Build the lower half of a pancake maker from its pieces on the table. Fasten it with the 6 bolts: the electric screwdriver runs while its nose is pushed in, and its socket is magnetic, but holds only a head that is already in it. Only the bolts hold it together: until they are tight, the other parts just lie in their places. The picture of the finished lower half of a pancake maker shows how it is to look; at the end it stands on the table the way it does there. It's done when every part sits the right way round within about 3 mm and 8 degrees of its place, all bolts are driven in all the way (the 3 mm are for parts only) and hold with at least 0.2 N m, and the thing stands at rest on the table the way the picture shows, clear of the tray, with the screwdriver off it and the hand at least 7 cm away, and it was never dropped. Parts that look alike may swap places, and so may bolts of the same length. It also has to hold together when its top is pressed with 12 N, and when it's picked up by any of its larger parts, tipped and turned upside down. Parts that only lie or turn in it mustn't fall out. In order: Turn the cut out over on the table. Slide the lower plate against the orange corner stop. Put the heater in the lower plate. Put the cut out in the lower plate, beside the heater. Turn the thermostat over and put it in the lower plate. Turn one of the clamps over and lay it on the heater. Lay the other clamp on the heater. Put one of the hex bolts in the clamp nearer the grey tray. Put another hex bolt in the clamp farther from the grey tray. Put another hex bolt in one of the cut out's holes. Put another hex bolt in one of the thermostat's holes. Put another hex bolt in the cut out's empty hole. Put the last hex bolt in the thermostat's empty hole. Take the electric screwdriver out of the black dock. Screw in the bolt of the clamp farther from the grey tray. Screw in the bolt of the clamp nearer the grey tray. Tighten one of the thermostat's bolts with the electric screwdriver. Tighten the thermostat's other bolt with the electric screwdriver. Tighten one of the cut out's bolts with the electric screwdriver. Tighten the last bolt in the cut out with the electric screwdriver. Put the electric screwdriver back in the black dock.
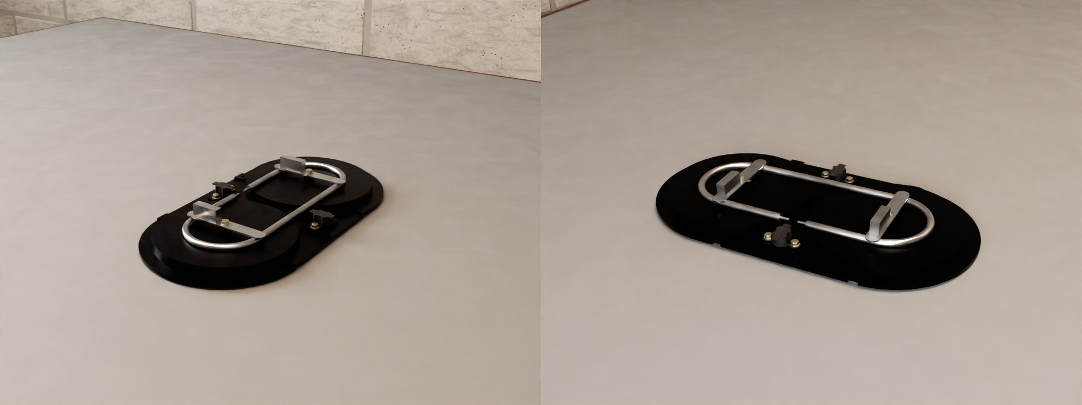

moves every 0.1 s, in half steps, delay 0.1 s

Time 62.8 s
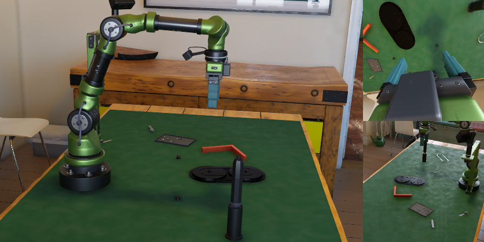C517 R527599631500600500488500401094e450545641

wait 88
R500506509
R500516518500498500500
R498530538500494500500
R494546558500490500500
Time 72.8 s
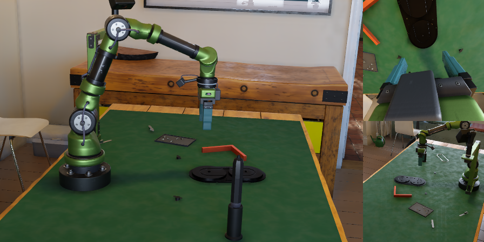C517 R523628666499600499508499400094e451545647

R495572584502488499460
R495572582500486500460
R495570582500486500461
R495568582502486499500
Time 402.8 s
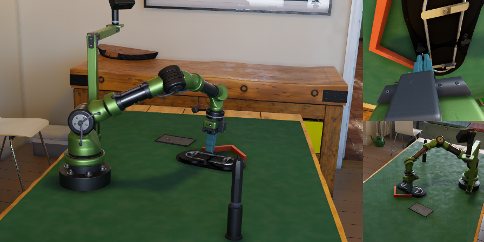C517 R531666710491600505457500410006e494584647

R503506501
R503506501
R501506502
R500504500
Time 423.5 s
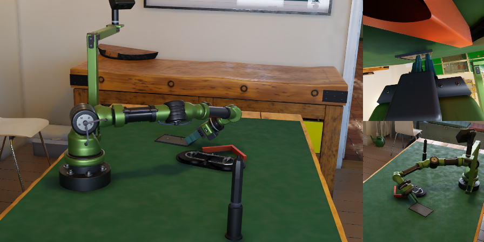C517 R510667742425559531462500408012e497619673

R500500500500500500500
hold
hold
hold
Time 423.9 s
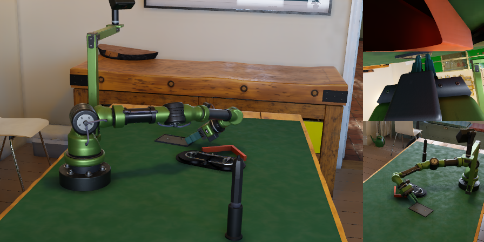C517 R510667742424557532462500408012e496620673

hold
hold
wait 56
R500494500
R500486500
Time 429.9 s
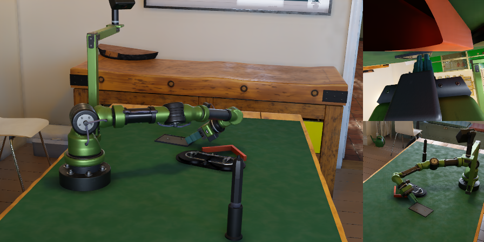C517 R510667742424557532462500408006e496620673

R503474496499500498500
R503466488497500495500
R506462471494500487500
R508466452491502482500e517442428
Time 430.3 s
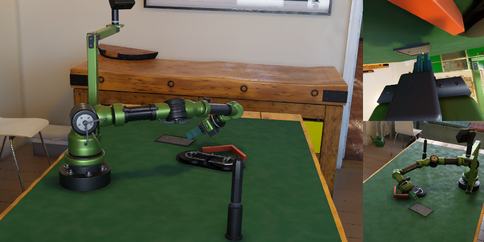C517 R511661740426560531462500408006e497616671

R511478430487502473500
R514492412483502464500
R517498401480502458500e492422402
R519498396478502457500
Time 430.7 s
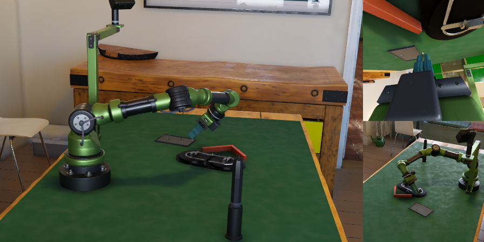C517 R513658724442578525460500408006e500601652

R519498394478502457500
R518500392480502457500e461426421
R514506398481502460500
R512510408483502464500
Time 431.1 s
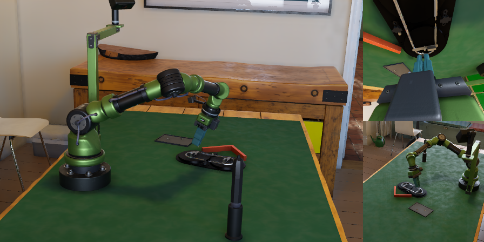C517 R518658702471595513458500409006e494584634

R511518424486500471500
R509524445490500478500e480482472
R505528469494500487500
R503528488497500495500
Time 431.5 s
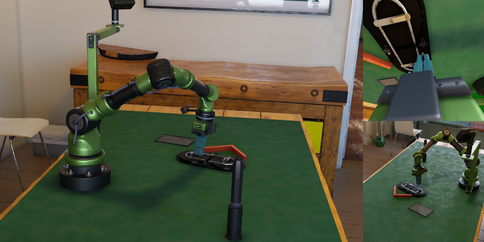C517 R520662687490599505457500410006e486576624

R500522496
R500514500
hold
hold
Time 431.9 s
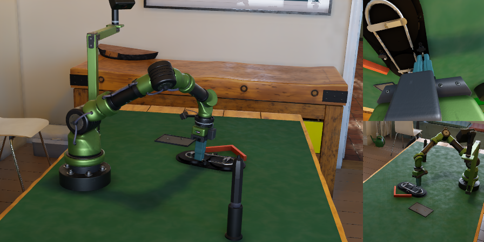C517 R520666686491600504457500409006e487577624

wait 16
R499502503
R497504504
R498506501
R500508500
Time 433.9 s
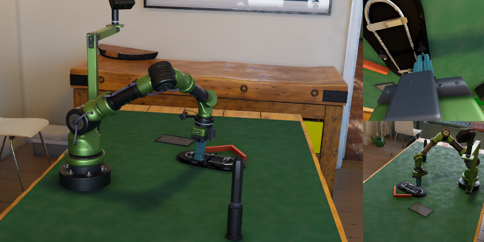C517 R520666687491600504457500410006e487577624

R500506500
R500506500
R500506500
R500506500
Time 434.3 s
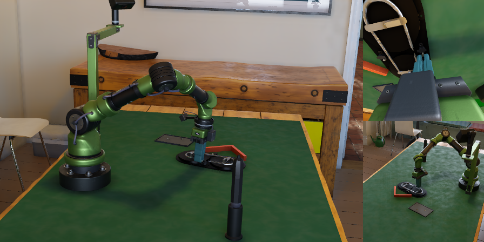C517 R520668687492600504457500409006e488578624

hold
hold
R500502500
hold
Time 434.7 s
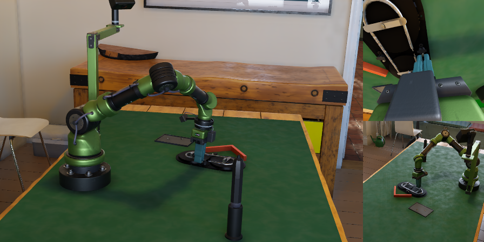C517 R520668687492600504457500409006e488578624

hold
R500500500500500500514
R500500500500500500505
hold
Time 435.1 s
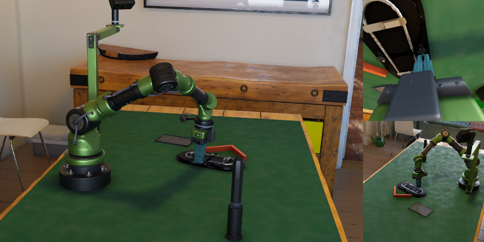C517 R520669687492600504457500409006e488578624

hold
hold
hold
hold
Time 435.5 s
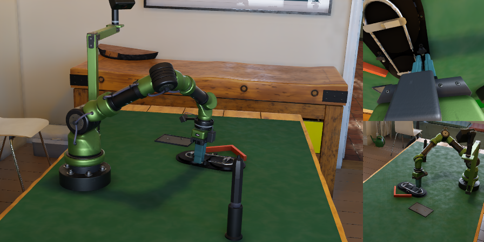C517 R520669687492600504457500409011e488578624

hold
hold
hold
hold
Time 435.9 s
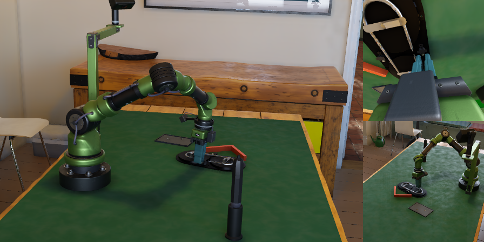C517 R520669687492600504457500409011e488578624

hold
hold
hold
hold
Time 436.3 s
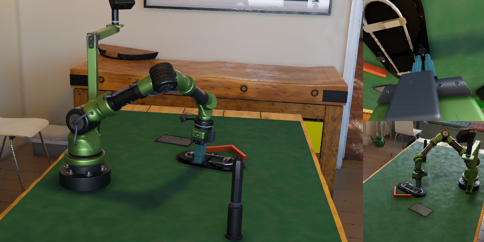C517 R520669687492600504457500409011e488578624

hold
hold
hold
hold
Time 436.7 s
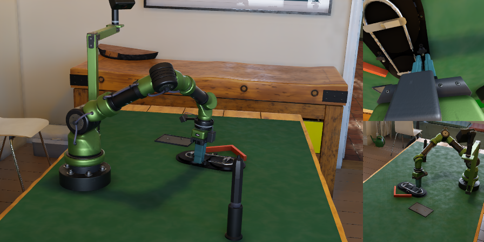C517 R520669687492600504457500409011e488578624

hold
hold
hold
hold
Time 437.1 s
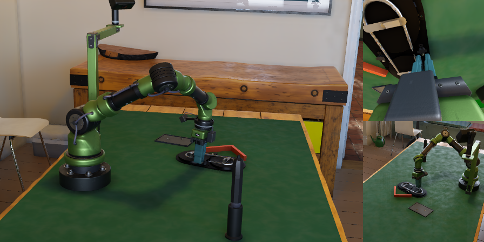C517 R520669687492600504457500409011e488578624

hold
hold
hold
hold
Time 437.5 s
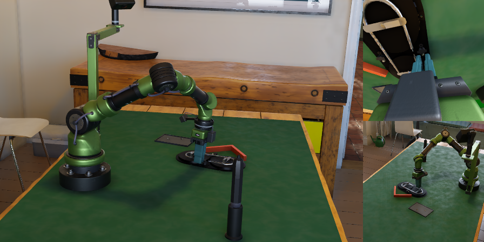C517 R520669687492600504457500409011e488578624

hold
hold
hold
hold
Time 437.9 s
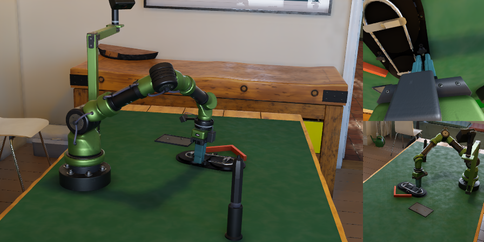C517 R520669687492600504457500409011e488578624

hold
hold
hold
hold
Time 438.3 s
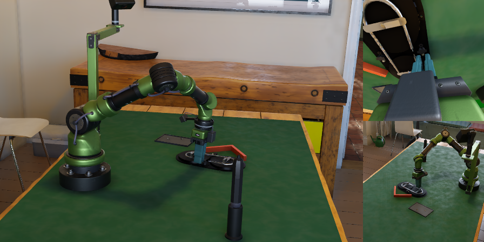C517 R520669687492600504457500409011e488578624

hold
hold
hold
hold
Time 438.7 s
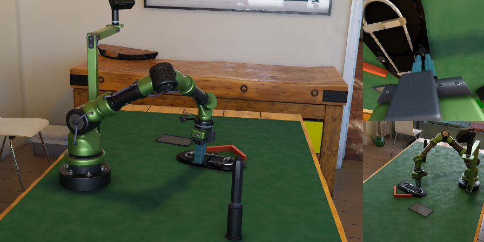C517 R520669687492600504457500409011e488578624

hold
hold
hold
hold
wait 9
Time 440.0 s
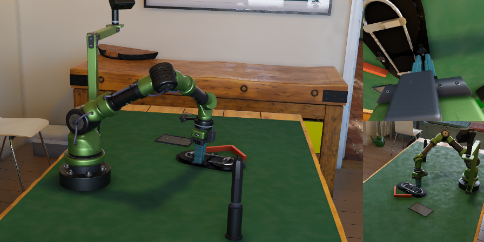C517 R520669687492600504457500409011e488578624

hold
hold
hold
hold
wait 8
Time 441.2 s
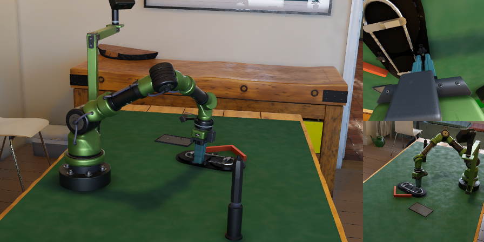C517 R520669687492600504457500409011e488578624

hold
hold
hold
hold
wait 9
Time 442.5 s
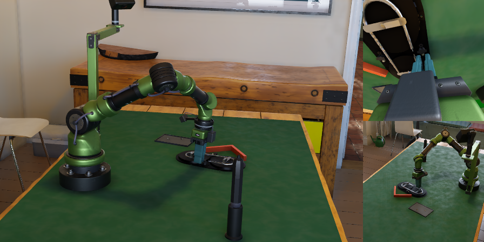C517 R520669687492600504457500409011e488578624

hold
hold
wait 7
R500494500
R500486500
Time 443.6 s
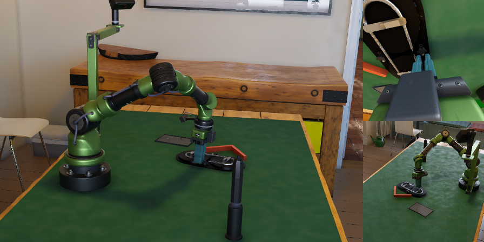C517 R520669687492600504457500409011e488578624

R498474505499500498500
R494464516498500496504
R487462537498496490500
R475470560497494484500e493474537
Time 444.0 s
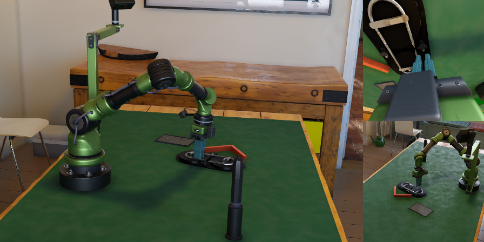C517 R519663688493600504457500410011e486575625

R467482580496490478497
R463494590493490472500
R460500598493490470500e496482590
R458502604493488472500
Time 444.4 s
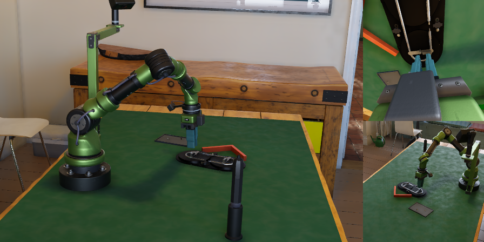C517 R513659704509600500463503407014e485569637

R459502606492488473500
R460500603491490471500
R460498603491490471500e477510610
R460498603491488471500
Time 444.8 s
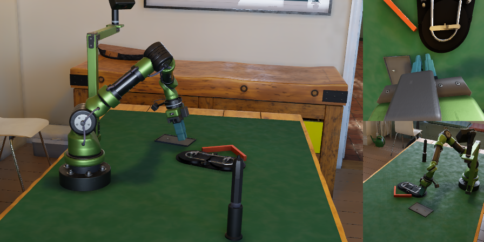C517 R504660726529595495472504404012e482568660

R461502600490490474500
R465504594490490474500
R470514576492492477500
R477526555495494485500
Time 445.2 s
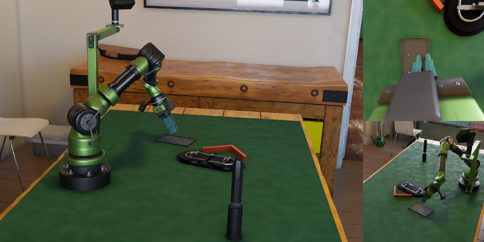C517 R496660747548587491480502402012e474573684

R487530533497496493500
R493526514
R497516504
hold
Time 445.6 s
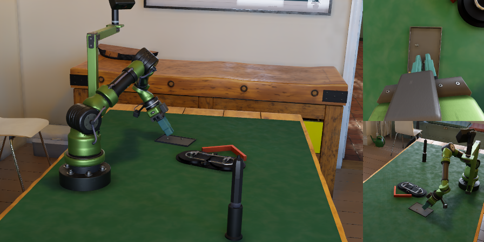C517 R493665755555583490482500402012e470579694

hold
hold
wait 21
R500504500
R502510499
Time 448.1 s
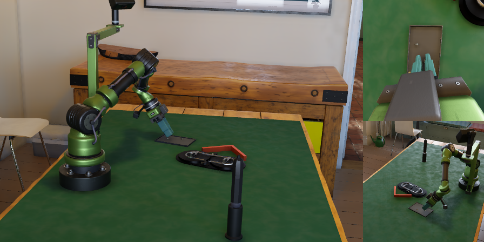C517 R493666755555583490483500402012e470579694

R502516499
R501516497e508514503
R499510498
hold
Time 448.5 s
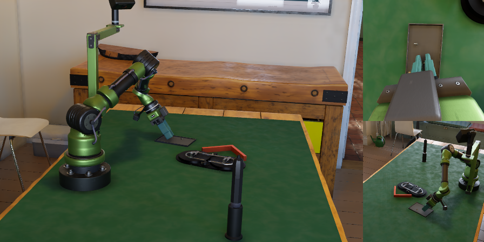C517 R493669755555583490483500401012e471581694

hold
R500500500500500500488
hold
hold
hold
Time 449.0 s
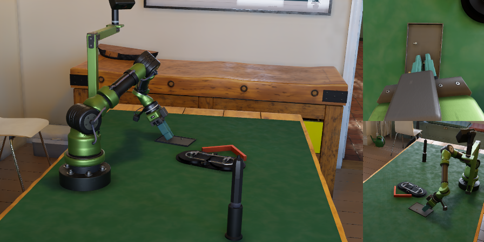C517 R493669755555583490483500402009e471581694

hold
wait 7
R501496502
R501490502500502500500
R496484500503504507500
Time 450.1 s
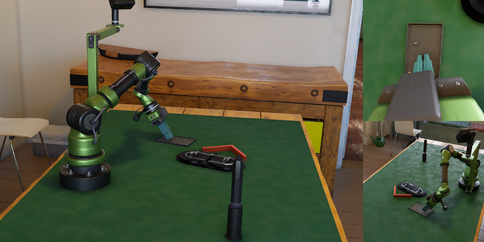C517 R493669755555583490483500402006e471581694

R486484498508506516500
R478490495512512530500
R471498494512516541500
R469504495513518547500
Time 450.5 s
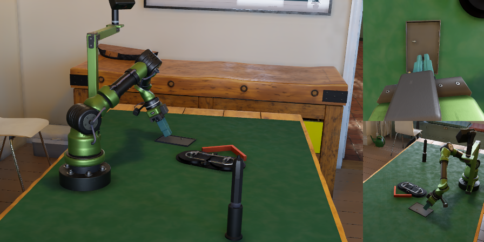C517 R490666754544589492477502403006e474579690

R468506497513520547500
R474510497512516539500e540528468
R480514496507512528500
R488514497502506514500
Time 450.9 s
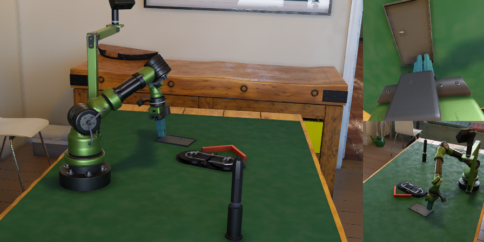C517 R484667754513599497464502407006e482583683

R496510500
R498506501501500502500
hold
hold
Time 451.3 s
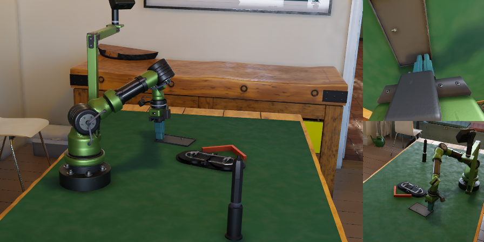C517 R482670753506600498461500408006e484586682

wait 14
R502502499
hold
hold
R500502500500500500515
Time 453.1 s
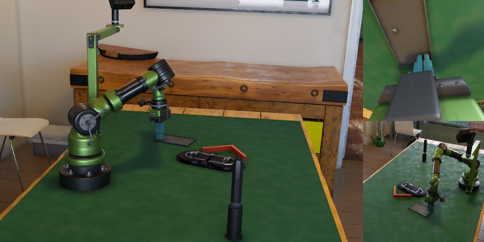C517 R482670753506600498461500408006e484586681

R500502500500500500507
hold
hold
hold
hold
